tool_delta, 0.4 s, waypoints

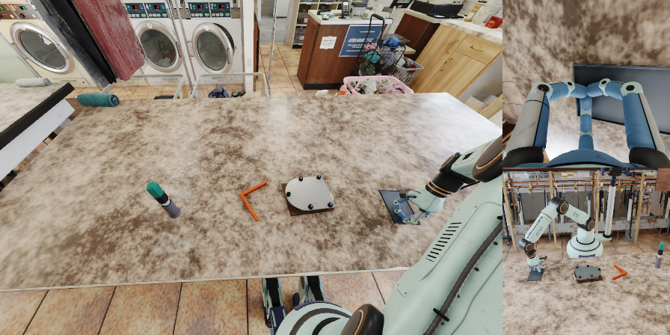R 589 634 246, -19 95 -26, 55 32 77, 1, tips 0 -7 131, 8 4 132, -9 4 132. Base. Camera 639, 0 78 62, 100 0 0

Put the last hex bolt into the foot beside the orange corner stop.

R499498492500500500499t500501499i497499498m503499498 B500500500
